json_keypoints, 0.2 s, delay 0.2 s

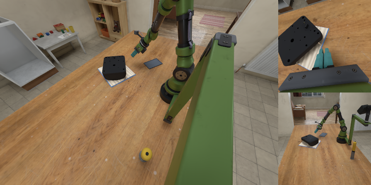R 397 -140 108, 62 15 -77, 10 -99 -11, 6. Camera 16 436 537, 29 -51 -81, -87 -49 0
{"arm": {"points": [322.5, -158.3, 200.3, 395.7, -127.6, 109.4, 398.3, -153.3, 106.6]}}

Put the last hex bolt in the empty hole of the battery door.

{"arm": {"points": [351.4, -142.2, 189.0, 443.1, -103.2, 121.4, 448.0, -122.5, 119.8]}}
